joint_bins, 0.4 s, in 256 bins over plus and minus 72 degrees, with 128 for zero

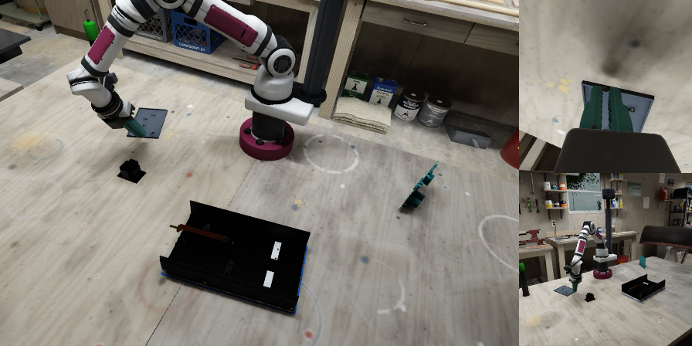R joints 51 51 88 -41 74 -80, 176 -337 803, -45 8 -89, 29 -93 -24, 6. Camera 760 214 1432, -67 -20 -72, -36 93 8

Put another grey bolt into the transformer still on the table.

140 124 130 178 112 63 1
